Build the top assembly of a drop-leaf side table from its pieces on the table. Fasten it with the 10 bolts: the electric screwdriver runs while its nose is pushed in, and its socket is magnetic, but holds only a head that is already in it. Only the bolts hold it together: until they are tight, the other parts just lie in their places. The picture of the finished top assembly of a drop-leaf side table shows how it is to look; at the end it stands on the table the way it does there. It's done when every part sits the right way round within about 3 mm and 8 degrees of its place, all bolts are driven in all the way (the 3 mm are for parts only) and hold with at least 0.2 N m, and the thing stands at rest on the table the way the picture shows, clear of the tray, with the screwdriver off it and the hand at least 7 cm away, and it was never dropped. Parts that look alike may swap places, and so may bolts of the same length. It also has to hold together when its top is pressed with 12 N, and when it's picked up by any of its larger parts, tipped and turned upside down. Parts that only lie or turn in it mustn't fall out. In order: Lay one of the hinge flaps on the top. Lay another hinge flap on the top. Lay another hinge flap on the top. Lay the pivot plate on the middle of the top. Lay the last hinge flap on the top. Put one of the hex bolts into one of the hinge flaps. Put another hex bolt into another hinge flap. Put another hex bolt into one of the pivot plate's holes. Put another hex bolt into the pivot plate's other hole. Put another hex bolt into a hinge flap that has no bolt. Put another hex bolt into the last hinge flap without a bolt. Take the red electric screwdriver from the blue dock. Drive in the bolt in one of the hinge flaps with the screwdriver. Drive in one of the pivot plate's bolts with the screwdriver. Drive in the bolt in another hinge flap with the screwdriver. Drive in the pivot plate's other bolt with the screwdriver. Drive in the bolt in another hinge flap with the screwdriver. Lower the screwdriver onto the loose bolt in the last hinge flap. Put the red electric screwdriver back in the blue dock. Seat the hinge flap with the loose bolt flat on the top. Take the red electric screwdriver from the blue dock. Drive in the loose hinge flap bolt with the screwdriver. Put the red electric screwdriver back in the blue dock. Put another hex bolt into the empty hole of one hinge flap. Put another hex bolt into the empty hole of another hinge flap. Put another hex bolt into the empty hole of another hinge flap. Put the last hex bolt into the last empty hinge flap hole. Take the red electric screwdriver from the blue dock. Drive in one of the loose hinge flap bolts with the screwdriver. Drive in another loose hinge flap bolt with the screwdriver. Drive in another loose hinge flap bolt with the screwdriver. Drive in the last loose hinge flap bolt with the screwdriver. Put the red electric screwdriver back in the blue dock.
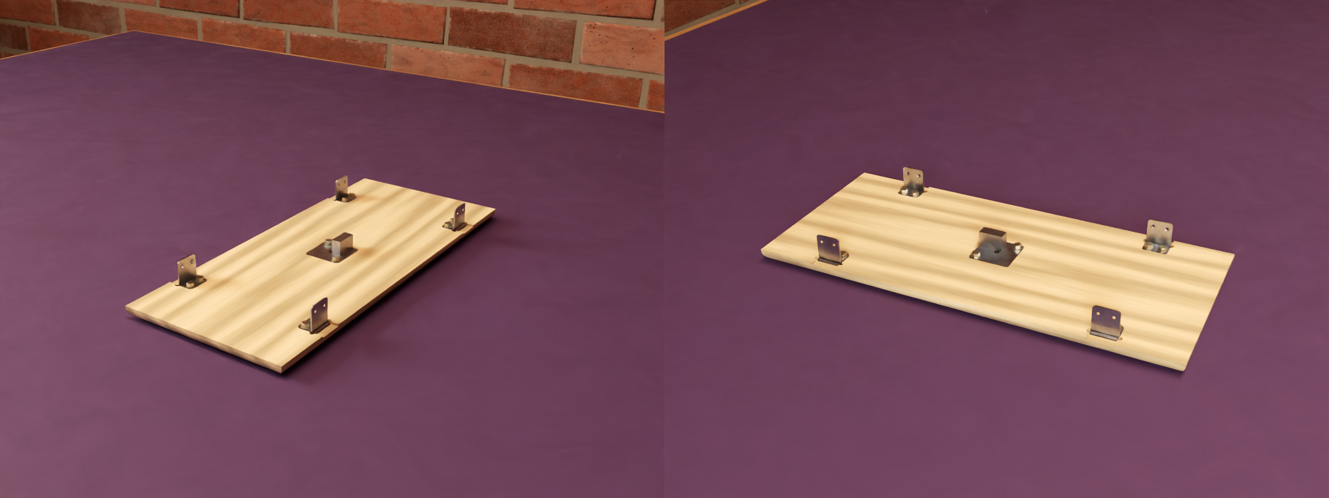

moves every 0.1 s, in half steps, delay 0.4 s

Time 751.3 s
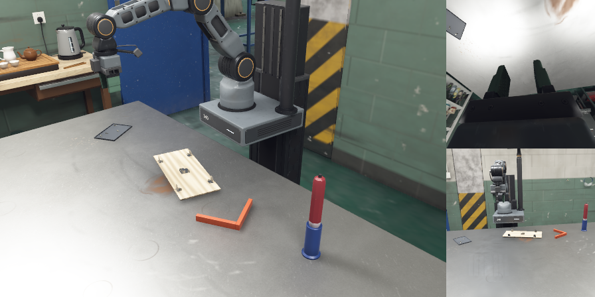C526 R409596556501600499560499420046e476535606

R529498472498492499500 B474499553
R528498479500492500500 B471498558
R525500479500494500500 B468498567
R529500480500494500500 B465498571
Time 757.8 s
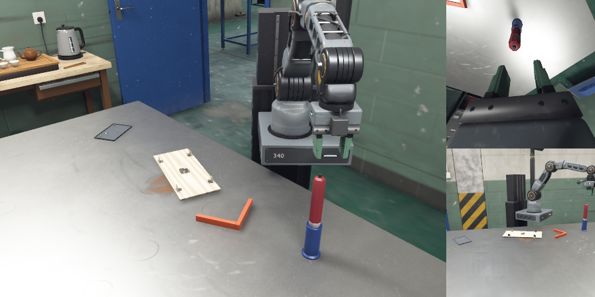C526 R557596443501600500600499500046e557535527

E378500
E389500
E417500
hold
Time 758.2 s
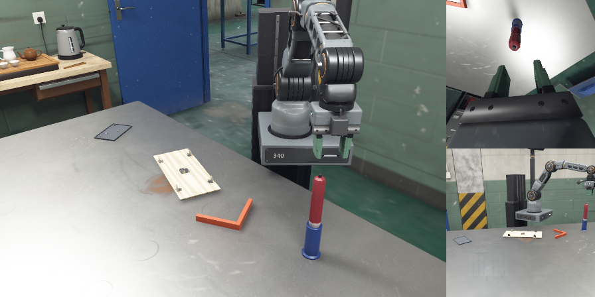C526 R557596443501600500600499500046e557535527

hold
hold
hold
hold
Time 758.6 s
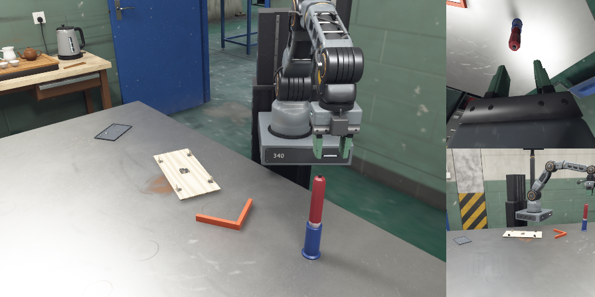C526 R557596443501600500600499500046e557535527

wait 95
R499504502500502500500
R497510503500504500500
R495520506500510500500
R494534510500518500500
R491544514500522500500
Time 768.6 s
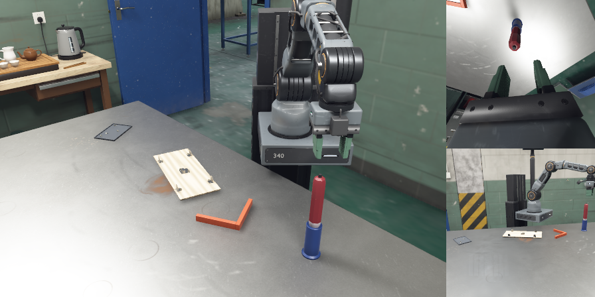C526 R557596443501600500600499500046e557535527

R490552512502524501500
R491554511502520501500
R495552509500512500500
R498548506
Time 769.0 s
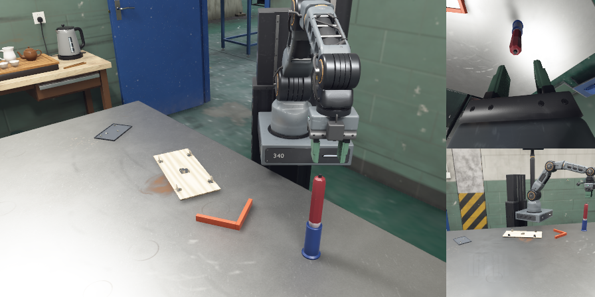C526 R556602445501600500600499490046e557534528

R497550503
R499550502
R500546500
R500536500
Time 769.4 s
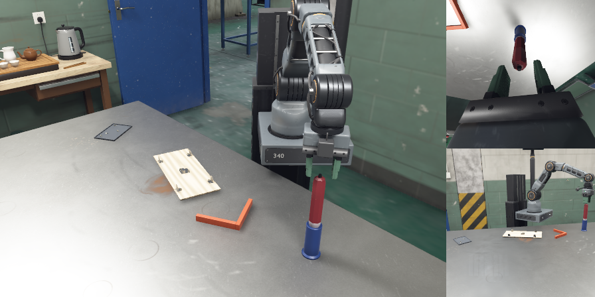C526 R555613447500600500598500478046e556535527

R498522499
R497512500
hold
hold
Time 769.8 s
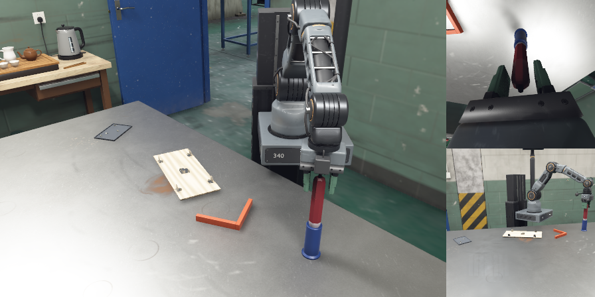C526 R554622448500600500598500478046e556537524

R502498501500500500460
R500500500500500500460
R500500500500500500460
hold
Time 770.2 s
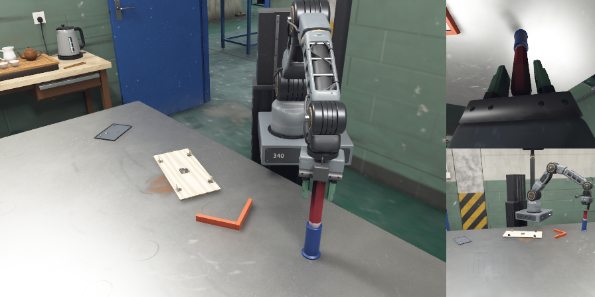C526 R554626447500600500598500478046e556538523

R500498500500500500460
R500500500
hold
hold
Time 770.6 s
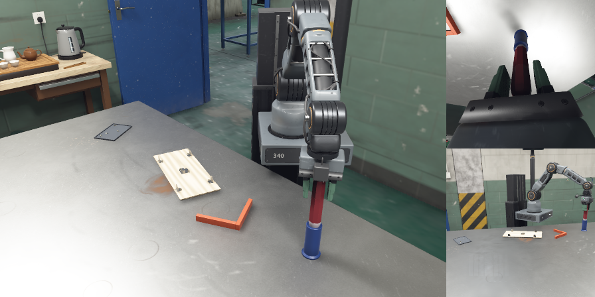C526 R554626447500600500598500478035e556538523

hold
hold
hold
hold
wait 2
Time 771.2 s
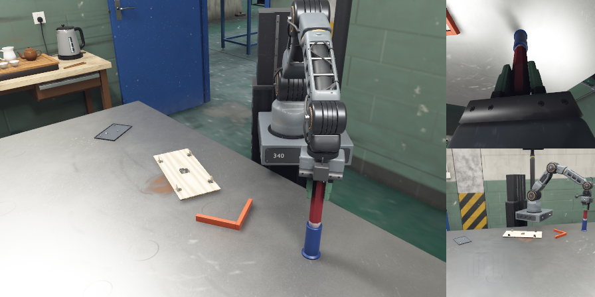C526 R554626447501600500598499478029e556538523

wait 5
R499492502
R499480502
R499456502
R499432502
R499416502
R497412500
R501418498
R504426498
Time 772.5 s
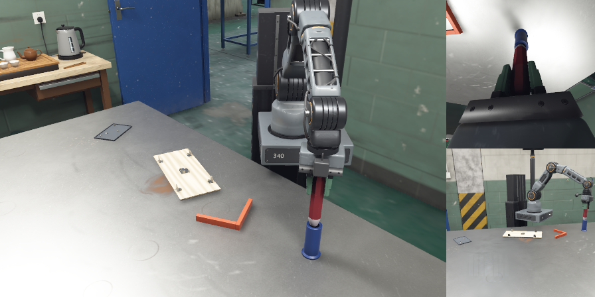C526 R554622448500600501598500478029e556537525

R506444500
R503462500
R502482501
hold
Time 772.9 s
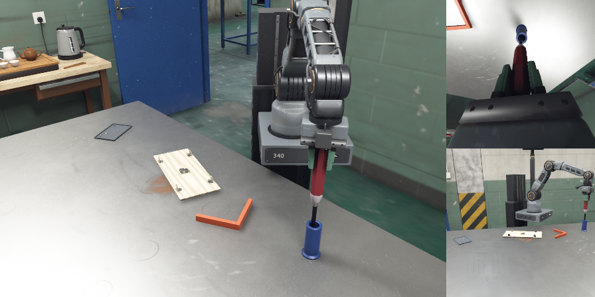C526 R554602448500600500598500478029e556533530

hold
hold
hold
hold
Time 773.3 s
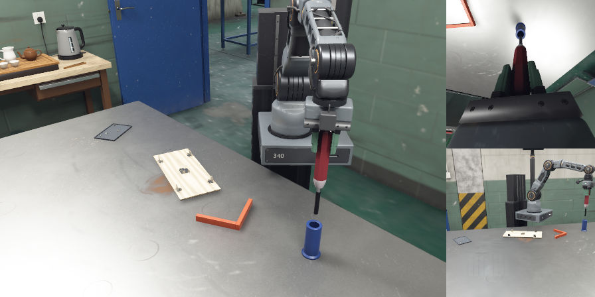C526 R554595448500600500598500478029e556532531

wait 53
R497498503
R488500511500504500500
R477504525500508500500
R462510542500512500500
R451512558500516500500
R441514570500520500500
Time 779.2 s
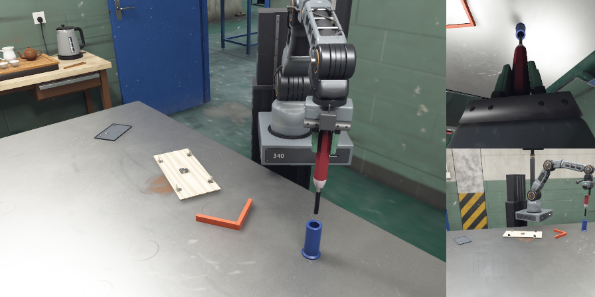C526 R554595448500600500598500478029e556532532

R436514577502522501500
R433514577502522501500
R433516577500522500500
R433518580500522500500
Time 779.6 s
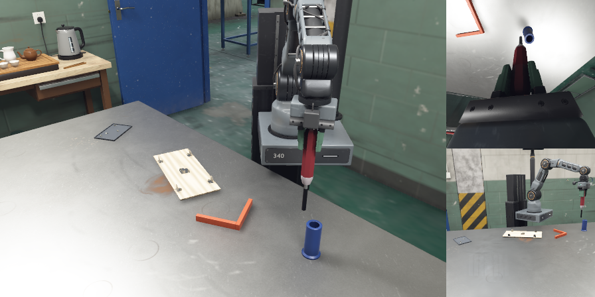C526 R545598458500600500595500468029e553527542

R437518578502522501500
R437518578502522501500
R436518579502522501500
R437518581500522500500
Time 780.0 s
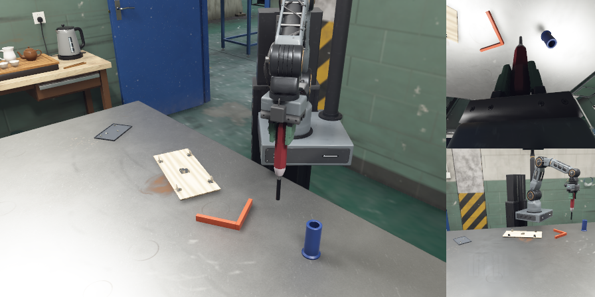C526 R533602473500600500589500455029e552524551

R440518578500522500500
R438518576502522501500
R436520577502522501500
R436518577502522501500
